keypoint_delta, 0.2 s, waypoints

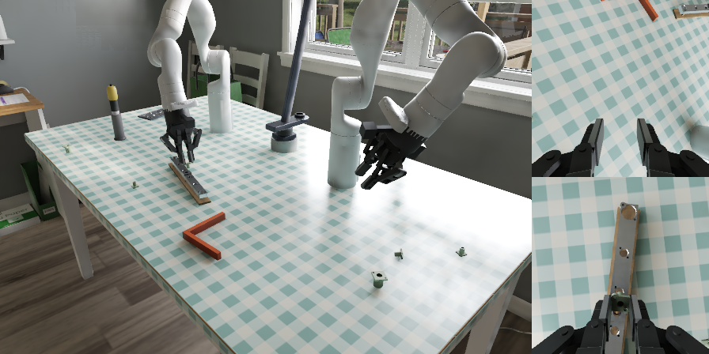R -247 483 1128, 17 95 -27, -82 -2 -57, 19. L 219 382 787, -49 84 23, -14 -33 93, 35. Camera 1339, 0 44 90, 100 1 0

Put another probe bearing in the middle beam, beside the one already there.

R504514501478502491508502513 L519505494536525490526511485
